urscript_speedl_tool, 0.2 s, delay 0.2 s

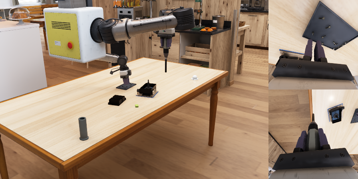R 186 339 1718, 0 100 0, -85 0 53, 31. L -77 683 2035, 13 99 -3, 24 0 97, 10. Base. Camera 733, -1 34 94, 100 3 0

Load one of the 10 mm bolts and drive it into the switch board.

speedl(in_tool([0.000, 0.000, 0.000, 0.00, 0.00, 0.00]), a=5) # right
rq_move(255) # right
speedl(in_tool([0.004, 0.000, 0.044, -0.05, -0.05, -0.22]), a=5) # left
rq_move(228) # left
set_base([0.000, 0.000, 0.00])
